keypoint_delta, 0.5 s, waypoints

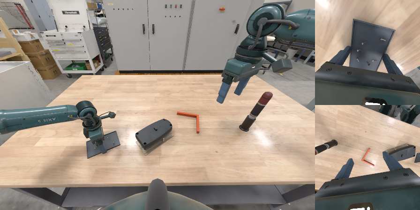R 251 225 334, 0 100 0, -87 0 -49, 87. L -271 500 328, 0 100 0, 47 0 -88, 96. Base. Head 0 39. Camera 1273, 0 63 78, 100 0 0

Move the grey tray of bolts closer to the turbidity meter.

R500500500 L501500500506499487493500512
